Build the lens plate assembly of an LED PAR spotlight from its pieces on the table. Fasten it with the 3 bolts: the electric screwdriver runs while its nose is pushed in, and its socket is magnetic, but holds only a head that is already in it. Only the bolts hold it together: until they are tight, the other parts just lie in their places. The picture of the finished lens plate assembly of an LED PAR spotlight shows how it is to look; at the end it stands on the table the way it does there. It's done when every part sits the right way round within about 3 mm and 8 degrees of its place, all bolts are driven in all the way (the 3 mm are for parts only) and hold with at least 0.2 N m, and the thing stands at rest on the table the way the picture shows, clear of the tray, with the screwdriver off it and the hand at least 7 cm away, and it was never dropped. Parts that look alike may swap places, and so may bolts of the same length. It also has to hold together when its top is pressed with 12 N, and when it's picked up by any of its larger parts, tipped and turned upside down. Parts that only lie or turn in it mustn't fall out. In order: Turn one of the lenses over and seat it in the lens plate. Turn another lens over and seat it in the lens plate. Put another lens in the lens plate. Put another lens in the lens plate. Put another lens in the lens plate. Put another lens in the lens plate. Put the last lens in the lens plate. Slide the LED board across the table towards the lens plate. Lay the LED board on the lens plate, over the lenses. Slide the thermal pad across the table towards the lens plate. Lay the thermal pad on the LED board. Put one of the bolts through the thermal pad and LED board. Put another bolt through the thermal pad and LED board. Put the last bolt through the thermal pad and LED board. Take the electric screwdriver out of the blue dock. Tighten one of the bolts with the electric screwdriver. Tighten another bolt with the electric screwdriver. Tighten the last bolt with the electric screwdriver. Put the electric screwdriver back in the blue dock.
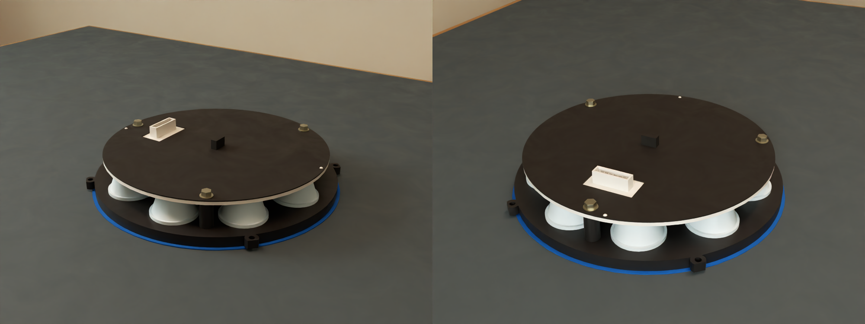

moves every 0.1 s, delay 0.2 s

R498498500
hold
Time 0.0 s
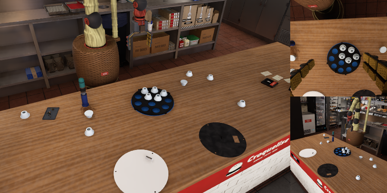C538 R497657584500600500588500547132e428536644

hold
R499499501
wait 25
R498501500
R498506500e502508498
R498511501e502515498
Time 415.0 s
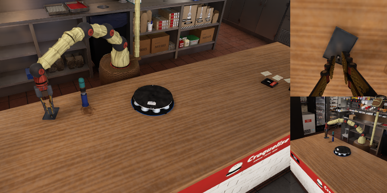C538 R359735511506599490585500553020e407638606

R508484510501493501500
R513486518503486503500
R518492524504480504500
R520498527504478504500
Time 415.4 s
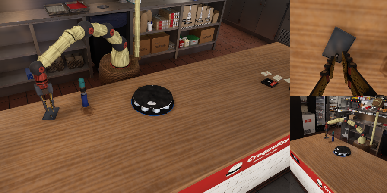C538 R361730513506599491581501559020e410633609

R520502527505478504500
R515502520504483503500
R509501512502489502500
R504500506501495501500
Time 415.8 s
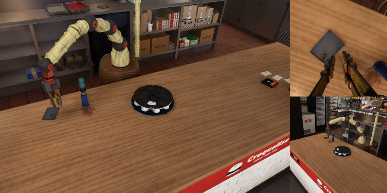C538 R370730523502600498559500581020e416626613

R502499503
hold
hold
hold
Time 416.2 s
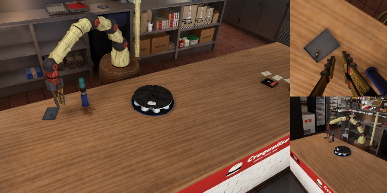C538 R371731525500600500553500585020e417625614

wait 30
R500496501
R500493501
R498490499500502500500
R495488495499504499500
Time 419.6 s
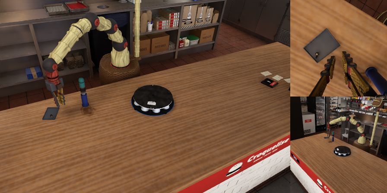C538 R371729525500600500554500584020e417625614

R489493488498509497500
R483500481497514496500
R480510478496517495500
R480515476495518496500
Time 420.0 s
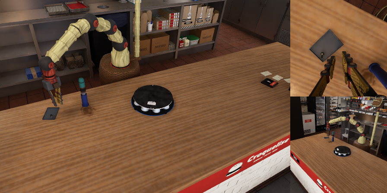C538 R367728520504600497564500577020e413629611

R484513481496515497500
R490509487497510498500
R495503494498505499500
R498500499
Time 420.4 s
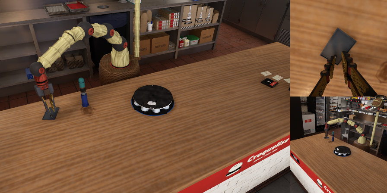C538 R360734511508599491578499562020e407639606

R500499501
R501499501499500500500
hold
hold
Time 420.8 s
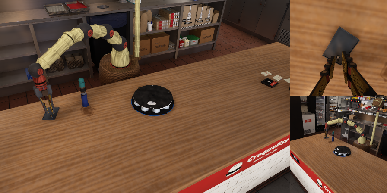C538 R359734511508599490579500561020e406640606

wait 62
R500498501500501500500
R500501501
R500504501500502500500
R500508502500503500500
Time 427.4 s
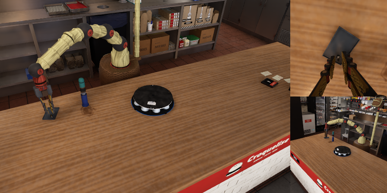C538 R359735511508599490580500560020e406640606

R500508502499503500500
R501507502499502500500
R501504501
R501503501500501500500
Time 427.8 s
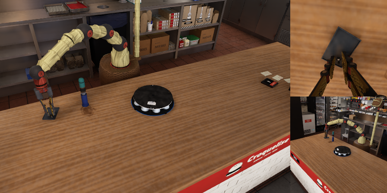C538 R359739511507599489582500557020e406641606

hold
hold
R500498502500500501480
hold
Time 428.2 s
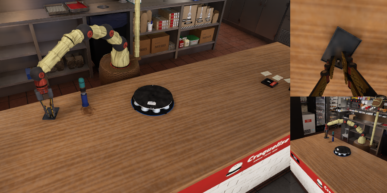C538 R359740511507599490583500556020e406641605

R501498501
hold
hold
hold
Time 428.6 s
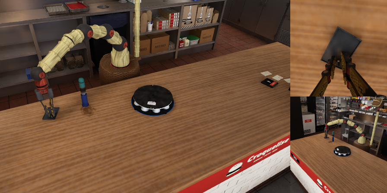C538 R359740511507599490583500556014e406641605

hold
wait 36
R500497502
R501495502
R502492501
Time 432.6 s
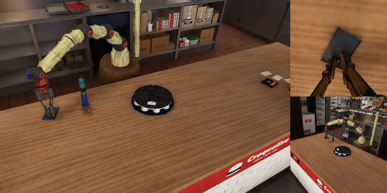C538 R359740511507599490583500556013e406641605

R504488498
R507485496
R513484496501501500500
R519485499502502501500
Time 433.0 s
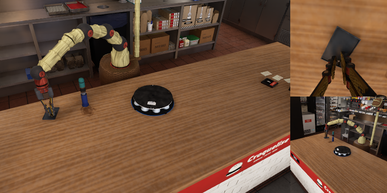C538 R360737510507599490583500556013e407640605

R527487506503505502500
R533489514505508503500
R538489522507510504500
R542489525509512505500
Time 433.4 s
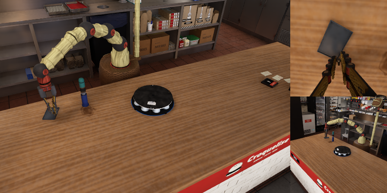C538 R371732511503600494586500550013e414633606

R545490523510514505500
R548491519511514504500
R550492516512515503500
R549492515512515503500
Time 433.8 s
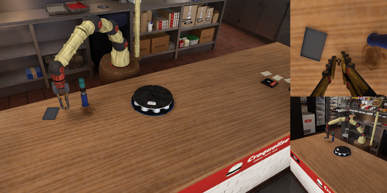C538 R387728519497600505593501535013e426626609

R547493514512515503500
R547494514513516502500
R548494512513516501500
R549494511513516500500
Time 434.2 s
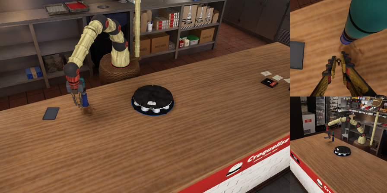C538 R408726524496597523599501515013e436626605

R550495511513516500500
R550494511513516499500
R550493511513516498500
R550492510513517497500
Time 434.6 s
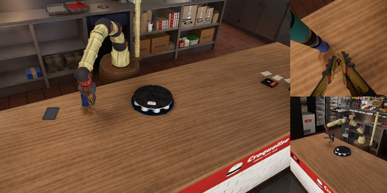C538 R428724527502591541600501492013e442631599

R550494510513517496500
R549495509512516496500
R549496508512516495500
R548496506512517494500
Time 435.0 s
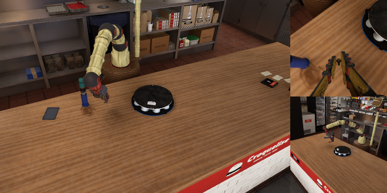C538 R449722530516582554595501469013e447637594

R547496506512517493500
R548496505511517493500
R549496503511517492500
R549497502510517492500
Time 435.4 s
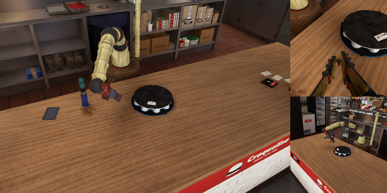C538 R469721532536571561586501448013e450642591

R547498500510517491500
R546497499509517490500
R545497497509517490500
R545498493508516490500
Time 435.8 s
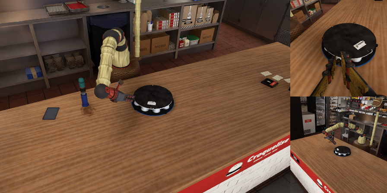C538 R489720531557557559571502430013e452644589

R543501490507515490500
R538504487506514491500
R529506487504511493500
R519507489502508495500
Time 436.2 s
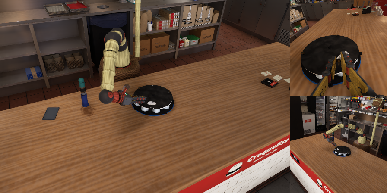C538 R508721527575542551555502417013e455648587

R510507494501505497500
R504505499
R501502501
hold
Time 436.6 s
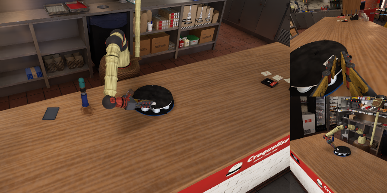C538 R515724523582535545547502412013e456652586

hold
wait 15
R501499501
R502500501
R502501501
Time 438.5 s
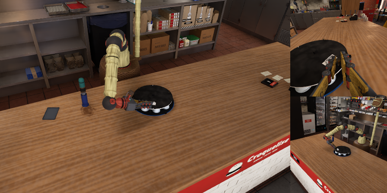C538 R515725523582535545547501412013e456652586

R502501501
R502501501501500500500
R502502501
R501502501
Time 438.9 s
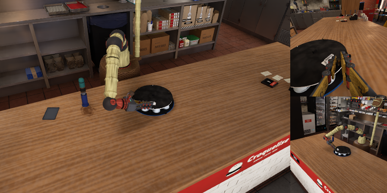C538 R516726522582535545547502412013e456653585

R501501501
R500501502
hold
R501502502
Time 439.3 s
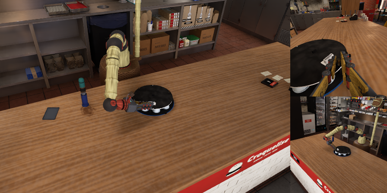C538 R516727522582534545547502412013e457654585

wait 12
R501501502
R501500502
R501499502
R501497502
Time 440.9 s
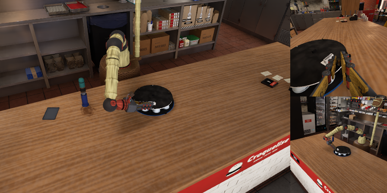C538 R516727522582534545547502412013e457654585

R502496502
hold
hold
R500499502
